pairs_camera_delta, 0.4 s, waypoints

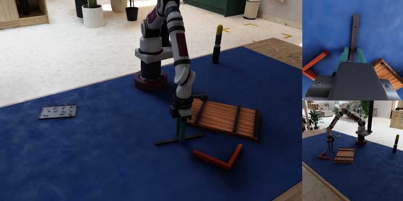R 107 132 986, -1 85 53, -28 -51 81, 24. Camera 653, 1 -85 -53

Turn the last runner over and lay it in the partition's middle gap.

position x=+0 y=+7 z=+4 rotation rx=-0.4 ry=+0.1 rz=+0.0
